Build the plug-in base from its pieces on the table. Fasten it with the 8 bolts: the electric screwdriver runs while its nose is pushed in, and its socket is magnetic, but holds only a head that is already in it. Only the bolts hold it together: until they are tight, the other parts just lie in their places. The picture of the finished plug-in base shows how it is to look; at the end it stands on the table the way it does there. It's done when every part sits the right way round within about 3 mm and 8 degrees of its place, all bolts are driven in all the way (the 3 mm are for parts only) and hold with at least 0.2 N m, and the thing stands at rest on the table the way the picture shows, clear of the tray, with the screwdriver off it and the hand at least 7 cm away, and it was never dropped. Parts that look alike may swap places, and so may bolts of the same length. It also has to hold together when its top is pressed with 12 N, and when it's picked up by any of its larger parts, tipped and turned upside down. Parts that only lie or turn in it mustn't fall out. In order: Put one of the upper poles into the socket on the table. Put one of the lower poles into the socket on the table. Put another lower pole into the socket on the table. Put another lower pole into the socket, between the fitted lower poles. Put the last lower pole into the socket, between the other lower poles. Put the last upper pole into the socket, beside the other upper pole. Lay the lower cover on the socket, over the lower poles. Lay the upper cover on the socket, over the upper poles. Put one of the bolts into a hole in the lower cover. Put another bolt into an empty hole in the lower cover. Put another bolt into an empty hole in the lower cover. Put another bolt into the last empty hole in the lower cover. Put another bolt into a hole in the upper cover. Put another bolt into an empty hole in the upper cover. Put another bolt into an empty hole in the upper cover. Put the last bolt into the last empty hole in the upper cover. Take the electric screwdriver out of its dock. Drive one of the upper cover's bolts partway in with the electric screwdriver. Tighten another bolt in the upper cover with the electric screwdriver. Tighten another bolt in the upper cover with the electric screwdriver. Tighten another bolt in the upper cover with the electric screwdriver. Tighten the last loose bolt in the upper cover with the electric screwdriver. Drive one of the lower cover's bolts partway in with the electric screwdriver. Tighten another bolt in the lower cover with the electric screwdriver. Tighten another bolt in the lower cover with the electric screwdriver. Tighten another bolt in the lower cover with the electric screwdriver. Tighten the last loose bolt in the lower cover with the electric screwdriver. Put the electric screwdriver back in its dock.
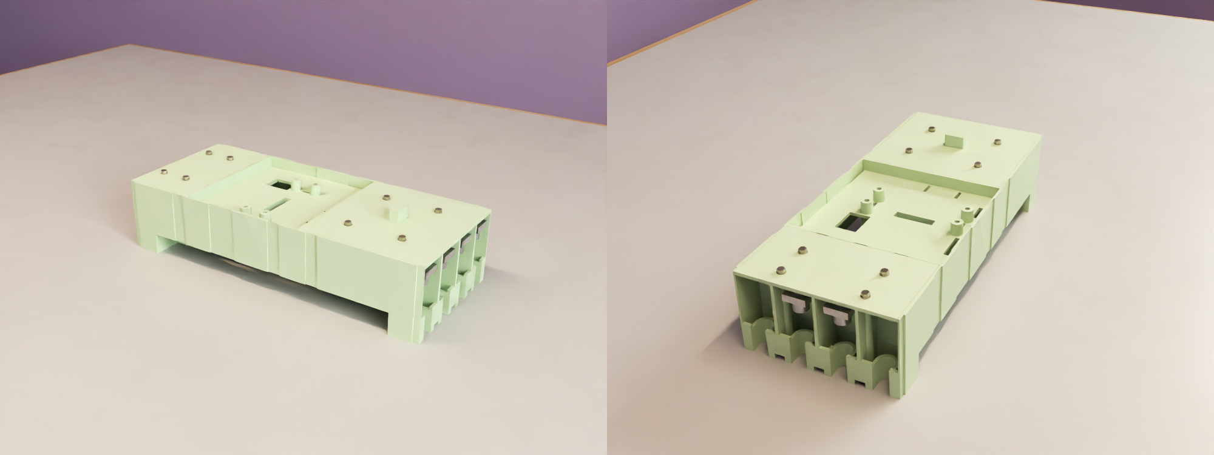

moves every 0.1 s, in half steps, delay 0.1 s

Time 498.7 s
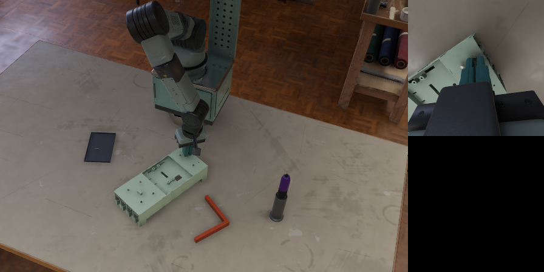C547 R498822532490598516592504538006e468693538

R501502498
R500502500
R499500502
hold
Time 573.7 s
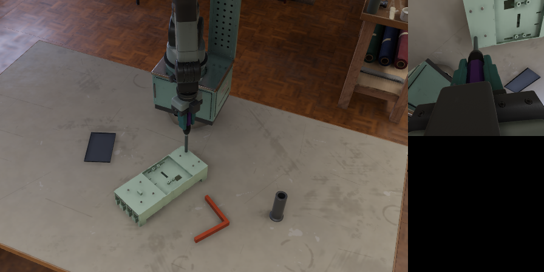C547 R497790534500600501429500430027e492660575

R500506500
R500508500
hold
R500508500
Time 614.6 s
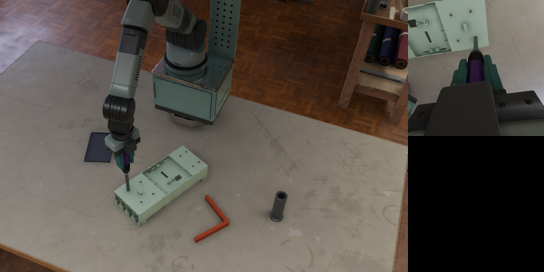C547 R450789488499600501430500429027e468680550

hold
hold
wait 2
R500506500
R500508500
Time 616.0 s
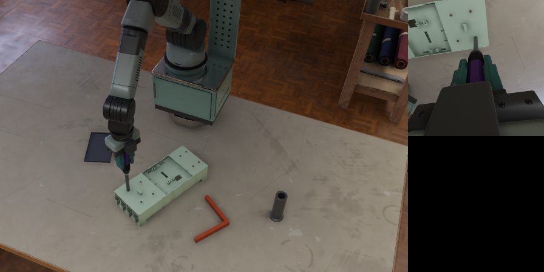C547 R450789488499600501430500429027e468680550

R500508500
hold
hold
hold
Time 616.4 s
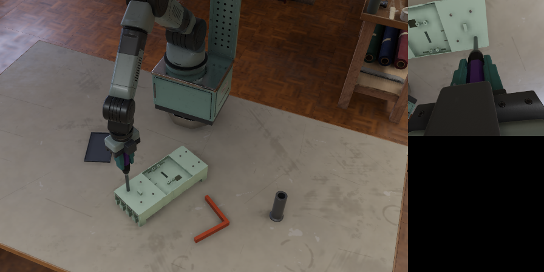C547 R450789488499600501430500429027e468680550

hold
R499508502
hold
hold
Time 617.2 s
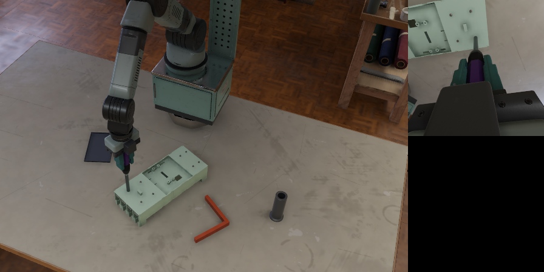C547 R450790489500600501430500429027e468680550

hold
hold
hold
R500508500
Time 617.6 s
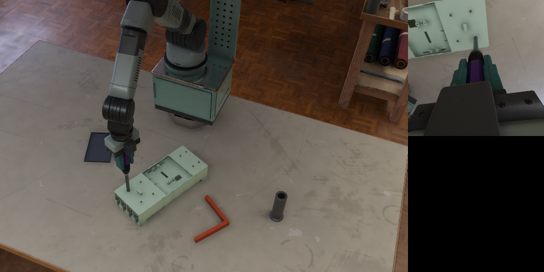C547 R450790489500600501430500429027e468680550

hold
hold
hold
hold
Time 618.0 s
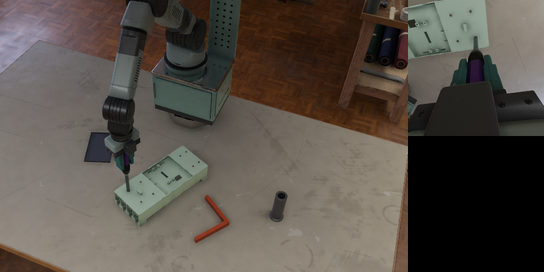C547 R450790488500600501430500429027e468680550

hold
hold
hold
hold
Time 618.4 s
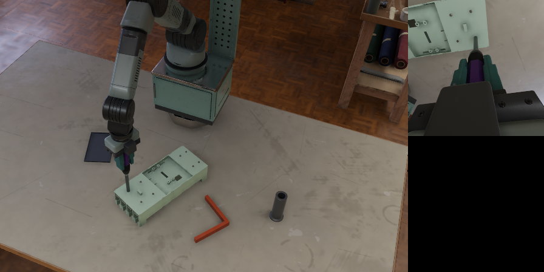C547 R450790488500600501431500428027e467680550

hold
hold
hold
hold
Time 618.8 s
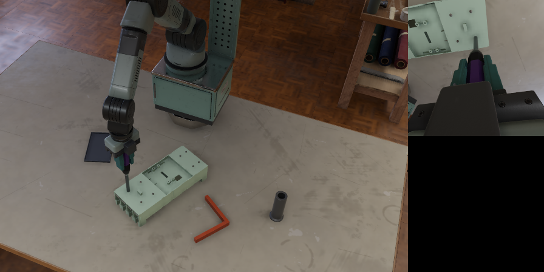C547 R450790489500600501430500429027e468680550

hold
hold
hold
R498506499
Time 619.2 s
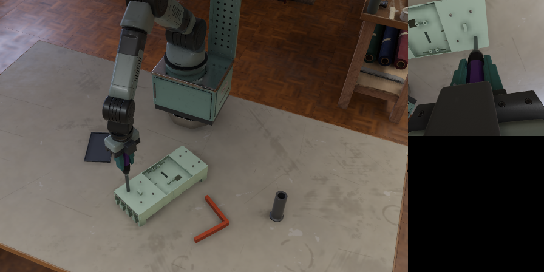C547 R450790489500600501430500429027e468680550

R498502499500494500500
R498496499500490500500
R500492500
R499490502
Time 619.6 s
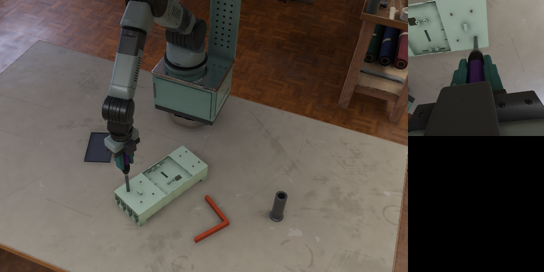C547 R450789488500600501433501426027e467680550

hold
R498494499500498500500
hold
hold
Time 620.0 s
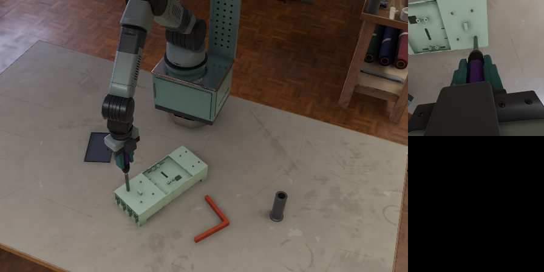C547 R450788488500600501434500425027e467680551

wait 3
R501496503
R503494504
R503486506498502499500
R509480509
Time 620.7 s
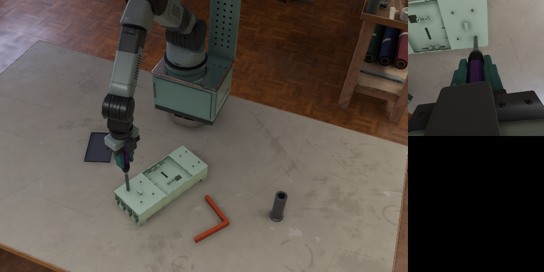C547 R450788489500600501434500425027e467679551

R522478522500506500500
R535486531502508501500
R532498529
R522508519500504500500
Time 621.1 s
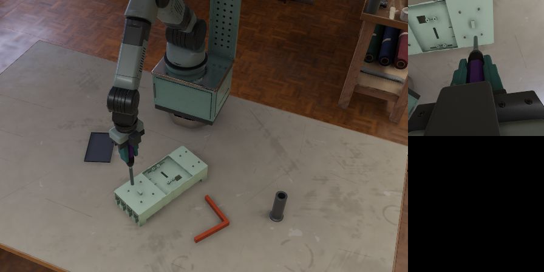C547 R455784493500600500431500428027e470675555

R510510510
R503504502
hold
hold
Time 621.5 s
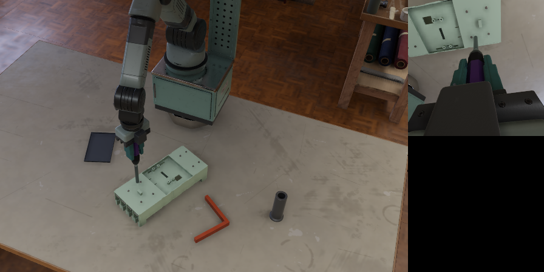C547 R457786496500600500430500429027e472674556

R502500501
hold
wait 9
R503500502
R508502507
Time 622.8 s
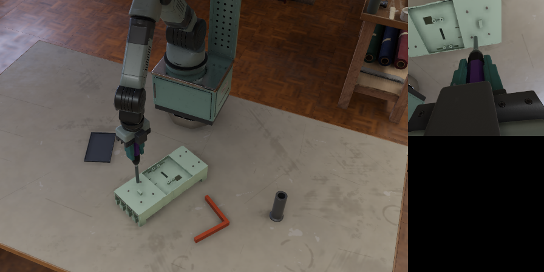C547 R458786496500600500430500429027e472674556

R510504510
R509506512
R507506508
R503506504
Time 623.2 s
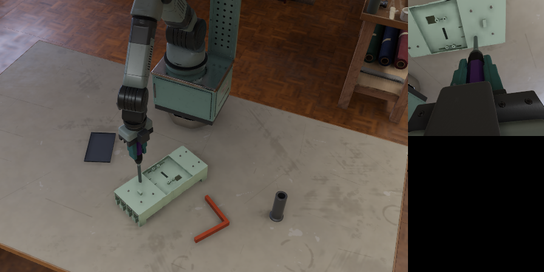C547 R460788498500600500430500429027e473673556

R500504500
R500502500
R501504498
R499506497
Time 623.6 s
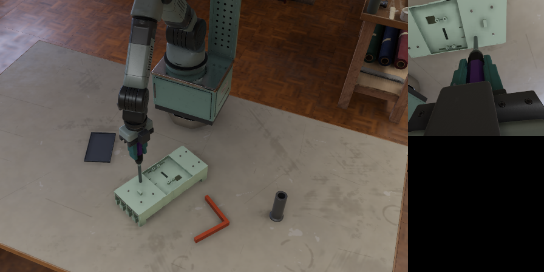C547 R460788498500600500430500429027e473674556

R498508499
R498506499
R500506500
hold
hold
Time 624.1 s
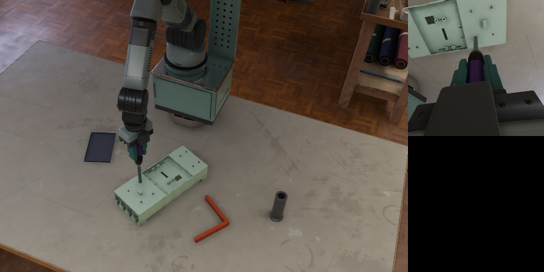C547 R459789497500600501430500429027e472674555

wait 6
R501506503
R501508503
R501510503
hold
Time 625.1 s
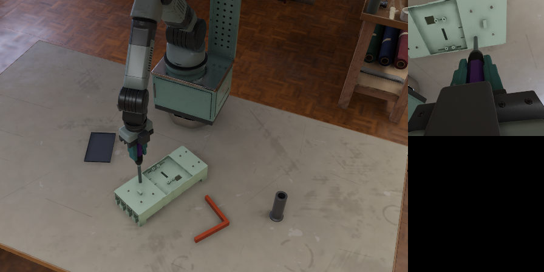C547 R459789498500600500430500429027e472674555

hold
hold
hold
hold
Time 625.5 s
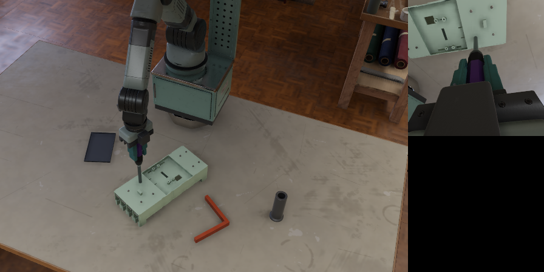C547 R459789498500600500430500429027e472674555

hold
R501508503
hold
hold
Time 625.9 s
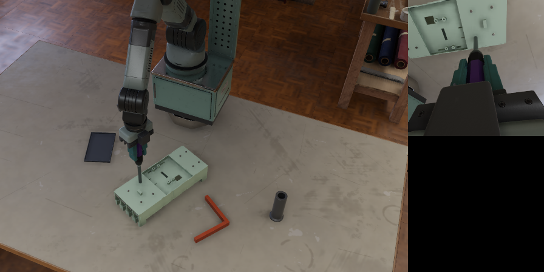C547 R459789498499600500430500429027e472674555

R502508501
hold
hold
hold
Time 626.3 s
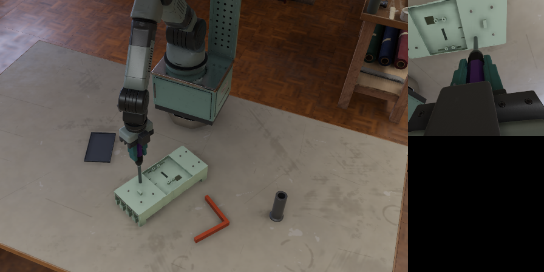C547 R460789498499600500430500429027e472674555

R501508503
hold
R500508500
hold
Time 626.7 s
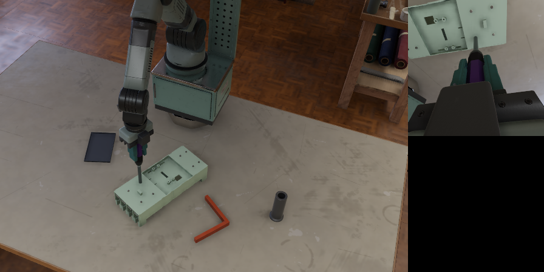C547 R460790498499600500430500429027e472674555

hold
hold
hold
R500508500
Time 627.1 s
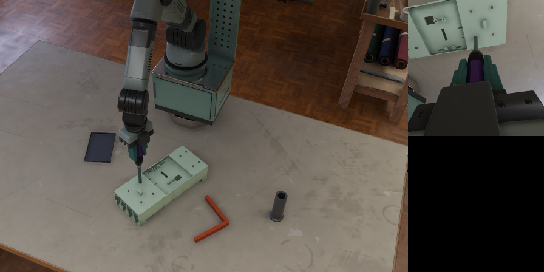C547 R459790498500600500430500429027e472674555

hold
R500508500
hold
hold
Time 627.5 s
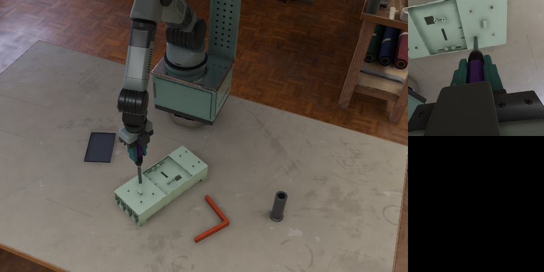C547 R459790497500600501430500429027e472675555

R499508502
hold
hold
hold
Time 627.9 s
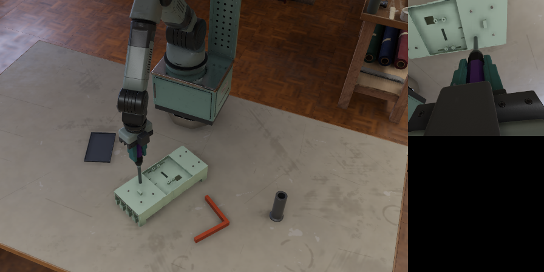C547 R459790498500600500430500429027e472675555

hold
hold
hold
hold
